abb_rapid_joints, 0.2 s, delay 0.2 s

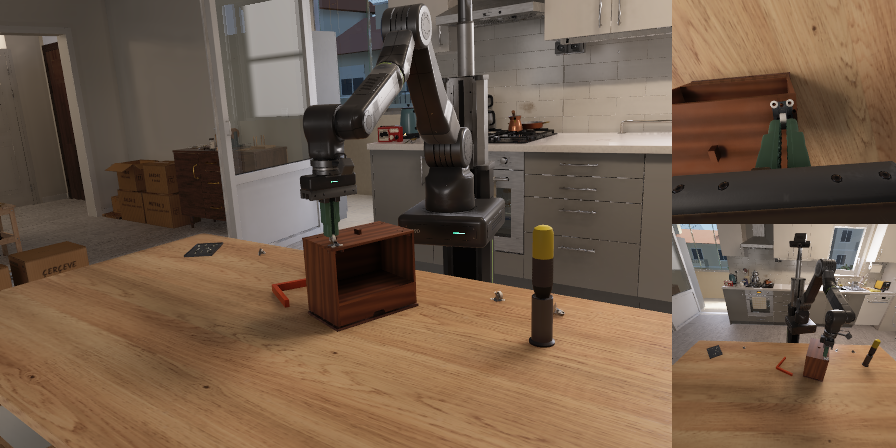R joints 2 49 65 -1 65 121, 662 -84 215, 2 -1 -100, 85 -53 2, 6. Torso joints 495. Base. Camera 1688 466 503, -86 -45 -23, -45 89 -7
MoveAbsJ [1.6,49.2,65.4,-0.9,64.7,120.5], vmax, fine, tool0;
g_MoveTo 5.6;
Set_torso [495.0];
Set_base [0.0,0.0,0.0];

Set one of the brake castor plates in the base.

MoveAbsJ [1.6,49.3,65.4,-0.9,64.8,120.5], vmax, fine, tool0;
g_MoveTo 20.6;
